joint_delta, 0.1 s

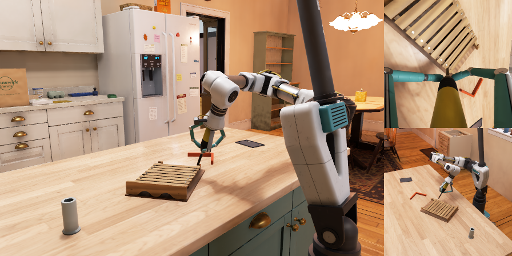R joints 117 29 -87 121 -103 99 -45, 536 -38 109, 47 -10 -88, 61 -69 40, 20, tips 0 -17 166, 15 7 166, -14 7 166. Torso joints 170. Base. Camera -217 821 446, 67 -72 -20, -73 -68 -1

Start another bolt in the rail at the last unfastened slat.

R503501504497506502497485t500521486i478491484m527483477
